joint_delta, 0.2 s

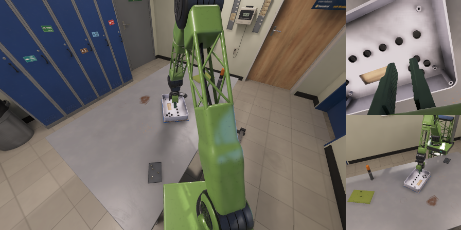R joints -10 38 117 -3 25 -74, 748 121 85, 0 -2 -100, -100 7 0, 21. Torso joints 582. Base. Head -4 46. Camera 19 190 745, 69 -5 -72, -7 -100 0

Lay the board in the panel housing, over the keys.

R500501499500501500500 B533475491
